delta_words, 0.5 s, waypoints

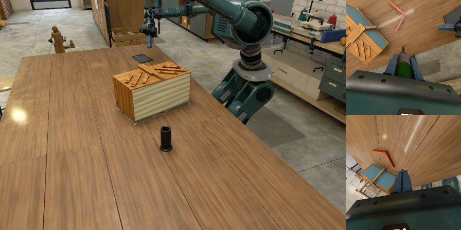R -142 469 1551, 1 75 -66, 48 58 66, 2. L -71 227 1339, 0 100 0, 24 0 97, 31. Base. Camera 1373, 0 53 85, 100 0 0

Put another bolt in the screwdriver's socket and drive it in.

R right 20 up 20 near 50 tipnear 13 ccw 26 tipleft 30 close 2 L left 2 up 6 away 22 tipaway 0 close 30 B500500500
